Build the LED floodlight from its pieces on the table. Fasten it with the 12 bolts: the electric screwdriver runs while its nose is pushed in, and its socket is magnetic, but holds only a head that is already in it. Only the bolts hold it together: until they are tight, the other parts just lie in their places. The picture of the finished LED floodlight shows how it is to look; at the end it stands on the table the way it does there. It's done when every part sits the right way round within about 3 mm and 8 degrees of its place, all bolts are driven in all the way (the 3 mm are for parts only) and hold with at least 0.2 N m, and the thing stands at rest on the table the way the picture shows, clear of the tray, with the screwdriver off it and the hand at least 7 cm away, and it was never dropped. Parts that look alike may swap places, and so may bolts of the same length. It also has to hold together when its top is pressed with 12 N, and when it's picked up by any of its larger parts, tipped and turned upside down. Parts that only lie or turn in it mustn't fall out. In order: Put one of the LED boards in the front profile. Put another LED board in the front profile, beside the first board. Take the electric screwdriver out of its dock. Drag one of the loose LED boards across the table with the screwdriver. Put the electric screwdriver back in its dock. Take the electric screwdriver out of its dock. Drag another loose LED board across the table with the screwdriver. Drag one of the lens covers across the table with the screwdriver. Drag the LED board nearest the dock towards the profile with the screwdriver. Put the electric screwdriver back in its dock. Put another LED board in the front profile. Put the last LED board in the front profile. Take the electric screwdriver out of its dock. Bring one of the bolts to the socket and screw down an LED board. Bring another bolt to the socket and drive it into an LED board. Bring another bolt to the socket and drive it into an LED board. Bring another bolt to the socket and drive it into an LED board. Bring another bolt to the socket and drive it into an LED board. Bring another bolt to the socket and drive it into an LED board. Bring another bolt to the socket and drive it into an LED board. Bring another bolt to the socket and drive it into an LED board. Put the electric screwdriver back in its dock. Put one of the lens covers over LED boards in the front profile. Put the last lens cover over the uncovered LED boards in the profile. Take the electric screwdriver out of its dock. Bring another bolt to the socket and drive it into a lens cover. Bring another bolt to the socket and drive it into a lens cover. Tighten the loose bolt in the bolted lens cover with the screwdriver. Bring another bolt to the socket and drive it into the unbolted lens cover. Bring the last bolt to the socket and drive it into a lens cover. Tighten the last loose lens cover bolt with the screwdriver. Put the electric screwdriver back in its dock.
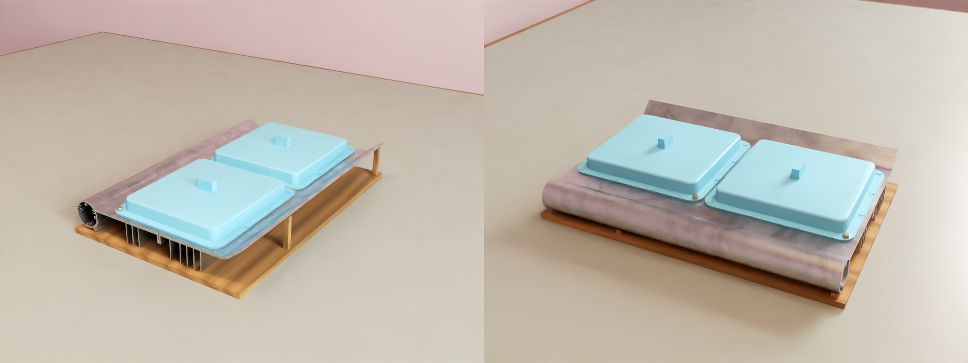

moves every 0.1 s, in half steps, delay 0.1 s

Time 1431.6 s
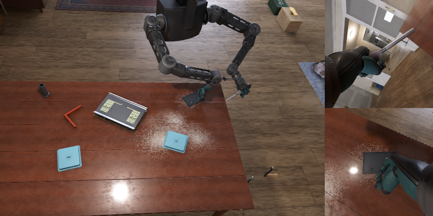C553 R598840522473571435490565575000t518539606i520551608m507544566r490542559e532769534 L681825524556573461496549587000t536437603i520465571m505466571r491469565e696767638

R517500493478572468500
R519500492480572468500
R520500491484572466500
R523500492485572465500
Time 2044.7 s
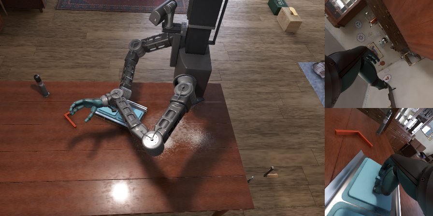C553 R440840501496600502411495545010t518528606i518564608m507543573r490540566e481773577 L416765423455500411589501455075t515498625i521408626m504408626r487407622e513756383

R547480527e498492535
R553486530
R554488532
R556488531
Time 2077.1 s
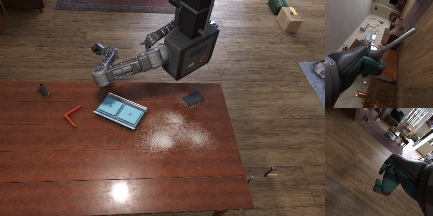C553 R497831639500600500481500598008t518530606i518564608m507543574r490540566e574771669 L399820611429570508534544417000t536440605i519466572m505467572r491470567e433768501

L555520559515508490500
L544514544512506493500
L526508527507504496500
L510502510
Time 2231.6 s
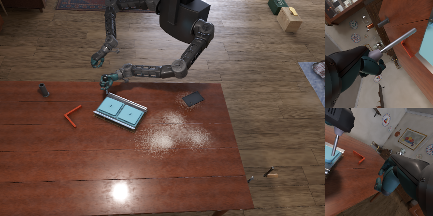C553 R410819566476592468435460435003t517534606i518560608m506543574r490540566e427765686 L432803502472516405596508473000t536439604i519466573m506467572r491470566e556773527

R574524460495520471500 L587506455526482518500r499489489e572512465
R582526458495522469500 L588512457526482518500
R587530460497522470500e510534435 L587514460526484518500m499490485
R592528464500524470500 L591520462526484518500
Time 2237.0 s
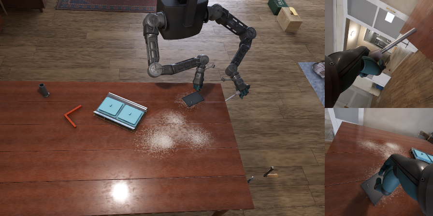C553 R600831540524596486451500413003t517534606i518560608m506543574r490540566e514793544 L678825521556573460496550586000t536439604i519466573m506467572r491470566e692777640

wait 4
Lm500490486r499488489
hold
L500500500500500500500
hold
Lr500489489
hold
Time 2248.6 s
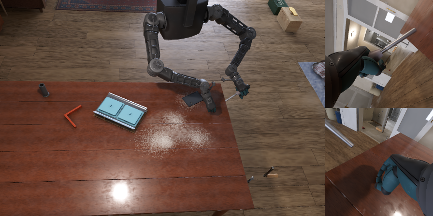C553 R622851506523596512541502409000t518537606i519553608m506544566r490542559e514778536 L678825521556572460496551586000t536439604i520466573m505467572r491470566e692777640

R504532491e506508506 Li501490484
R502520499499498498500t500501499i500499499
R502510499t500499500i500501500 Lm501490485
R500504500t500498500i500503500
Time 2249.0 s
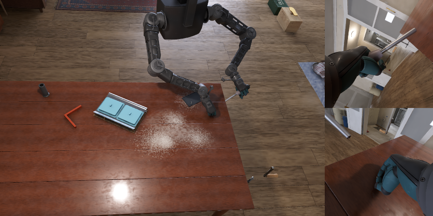C553 R623855505525596512544500410000t518537606i519553608m506544566r490542559e515779536 L678825521556572460496551586000t536439604i519466573m505467572r491470566e692777640

Rt500495500i500505500
hold
Rt500499500i499504500m500499504r500499503
Rm500499505r500499505 Li502490484
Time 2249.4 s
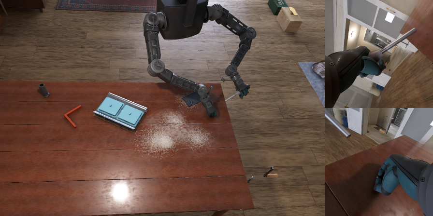C553 R623856505525596512543500410004t518533606i519558608m506544566r490542559e515780536 L678825521556572460496551586000t536439604i519466573m506467572r491470566e692777640

Rm500500506r500499505
Rm500499503r500499504
Rm500500502 Lm500490485
R497500499497500504500m500500502r500500501 L494508497
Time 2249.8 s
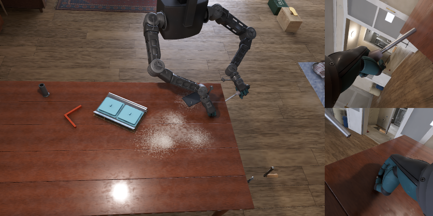C553 R623856505525596512543500410003t518534606i518560608m506543573r490540566e515780536 L678825521556572460496551586000t536439604i519466573m506467572r491470566e692777640

R495498498496500509500 L485526492
R489498497492500515500 L470548487501500502500
R483498493490500524500 L458564482
R483498493487500527500 L453566480
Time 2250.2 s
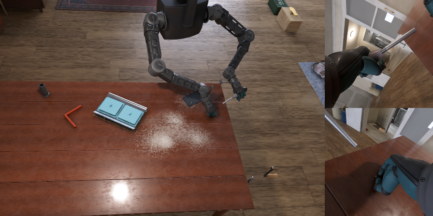C553 R620856504514599507543500410003t518534606i518560608m506543574r490540566e517778536 L672834519556573460496550586000t536439604i519466573m506467572r491470566e687783636

R488498495487500527500t500501500i500499500 L456562481
R495500498490500519500t500504500i500495500 L464548483e473526471
R497500499 L474532489
Rt500503500i501495500 L484518491
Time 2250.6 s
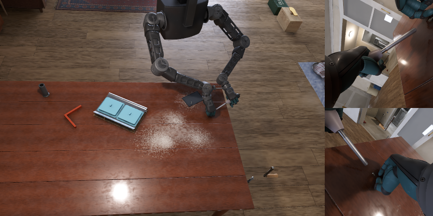C553 R618856503500600500543500410000t518536606i518558608m506543574r490540566e521777536 L665845515556573460496550586000t536439604i519466573m506467572r491470566e682789631

R502502499t500502500i501495500 L485516492m499491485
R503504501i501495500 L488514495
R501504502t500498500i500499500 L494510497
Rt500502499i500497499m500500498r500500499 L499506498
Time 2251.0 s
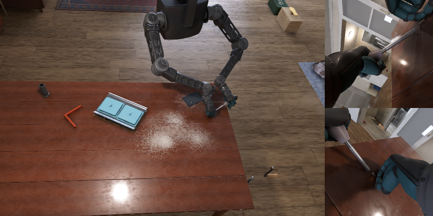C553 R618856503500600500543500410000t518538606i520552608m506543574r490540566e521777536 L662848514556573460496550586000t536439604i519466573m505467572r491470566e679792628

R501504502501500502500m500500497r500500497 L500502500
Rt500503499i500497499m500500497
R498504501m500500497r500500497 Lm500490485
Rm500500497r500500497
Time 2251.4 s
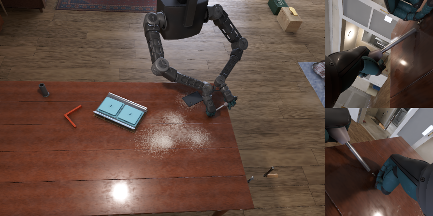C553 R618856503500600500543500410000t518539606i519550607m506543571r490540563e521777536 L662849514556573460496551586000t536439604i519466573m505467572r491470566e678792628

Rm500500497
Rm500500497r500501498
Rm500501498 Lr498488489
Rr500501499
hold
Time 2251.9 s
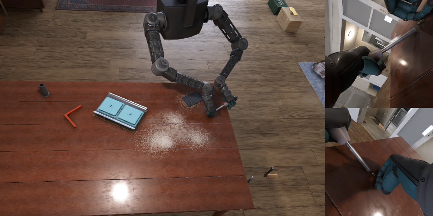C553 R618856503500600500543500410000t518539606i519550607m506544567r490542559e521777536 L662849514556573460496551586000t536439604i519466573m505467572r491470566e678792628

Lm501490485
hold
Lr499488489
hold
hold
hold
hold
hold
Lm500490485r499489489
hold
hold
hold
hold
Lr500489489
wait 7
Lm499490485
Li502490485
Rt500503499i500497499 Lr499489489
R499502503t501510495i502491495 L499500482503514501500
R501500506t502517490i503485490 L501498461505528502500
R505498504t503521486i504482486m500500498r500501498 L502498465504524500500m500490485
R506500503m500500497 L499500485
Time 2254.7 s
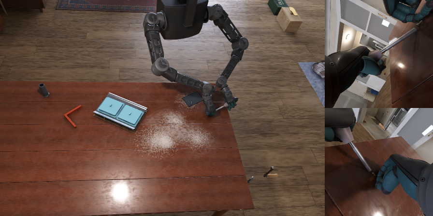C553 R618856504500600500543500410000t517540606i520550607m506544566r490542559e522777536 L662849508550574455506549587000t536439604i520466573m505467572r491470566e680790627

Rt503521485r500501498 L492502498
R502502504t504521485m500501498r500501498 L493502499r499489488
L495502498
R503504501
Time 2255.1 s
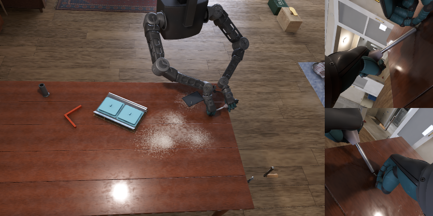C553 R619856504500600500543500410000t517541606i520550607m507545563r490543556e522777537 L661849507549574454508549587000t536439604i520466573m505467572r491470566e679790626

R500504500
L498502501
hold
L498500501i502491484
Lm501490485
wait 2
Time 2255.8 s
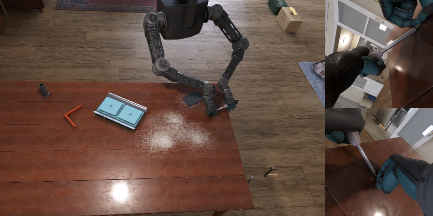C553 R619856504500600500543500410000t517541606i520550607m507545563r490543556e522777537 L661849507549574454508549587000t536439604i520466573m506467572r491470566e679791626

Lm500490485
hold
hold
Lr498489489
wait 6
Lr499488489
hold
hold
Lm499490485
hold
hold
Lr499489489
Lm500490485
hold
hold
hold
hold
hold
Lr500488489
L499498503
hold
Lm500490485
L498500501
Li501490484
hold
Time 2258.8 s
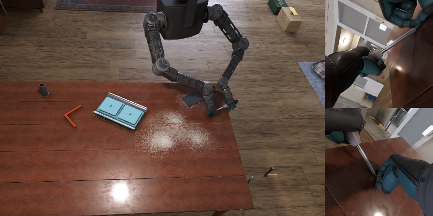C553 R619856504500600500543500410000t517541606i520550607m507545563r490543556e522777537 L660849507549574454508549587000t536439604i519466573m505467572r492470566e679791626

L500502500
Lr499489489
hold
hold
hold
hold
Lr498489488
hold
hold
hold
hold
hold
Li502491484m501490486r499489489
hold
hold
hold
hold
hold
Lm500490485
Lr500489489
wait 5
Lr499489489
Lm499490485
L498500501
L496500502
L496500500
L496502500
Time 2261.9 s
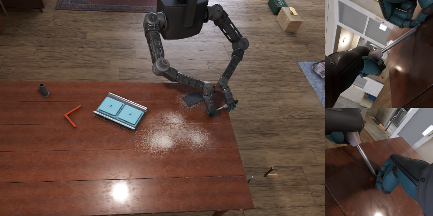C553 R619856504500600500543500410000t517541606i520550607m507545563r490543556e522777537 L660849507549574454507549587000t536439604i520466573m505467572r491470566e679791626

L496502500
L496500500
L493500499m500490485
L495500498r498489489
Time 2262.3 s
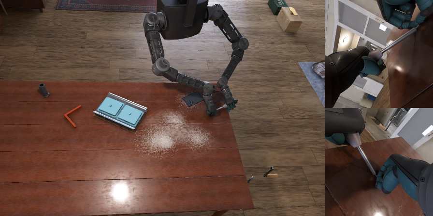C553 R619856504500600500543500410000t517541606i520550607m507545563r490543556e522777537 L659849507548575454507549587000t536439604i519466573m505467572r491470566e679791626

L496498497
L497496499
L498494501
hold
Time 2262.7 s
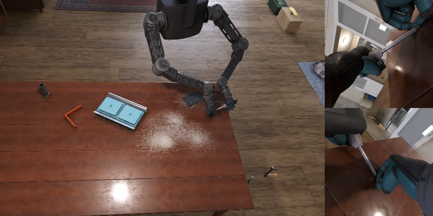C553 R619856504500600500543500410000t517541606i520550607m507545563r490543556e522777537 L659849507548574454508549587000t536439604i519466573m505467572r491470566e679791626

Lr499489489
hold
Lm501490485
hold
L500498500r500489489
hold
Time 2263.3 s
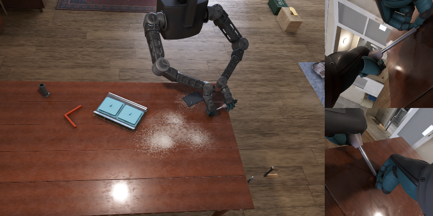C553 R619856504500600500543500410000t517541606i520550607m507545563r490543556e522777537 L659849507549574454508549587000t536439604i519466573m506467572r491470566e679791626

hold
hold
Lm500490485
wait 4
Lr499489489
hold
hold
hold
Lm499490485
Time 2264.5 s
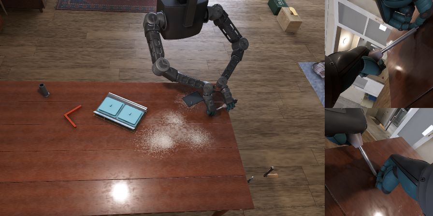C553 R619856504500600500543500410000t517541606i520550607m507545563r490543556e522777537 L659848507549574454508549587000t536439604i519466573m505467572r491470566e679791626

hold
hold
hold
Lr498489489
hold
Lm500490485
hold
hold
hold
Lr499489489
hold
Lm501490485
Lr500489489
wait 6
Lm500490485
hold
hold
hold
hold
Lr499489488
hold
hold
Lm499490485
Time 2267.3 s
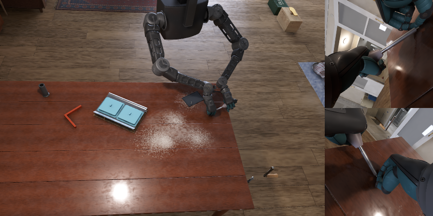C553 R619856504500600500543500410000t517541606i520550607m507545563r490543556e522777537 L659848507549574454508549587000t536439604i519466573m505467572r491470566e679791626

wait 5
L502498499
L504494500m500490486r498489489
L510490501
L515488506e514486504
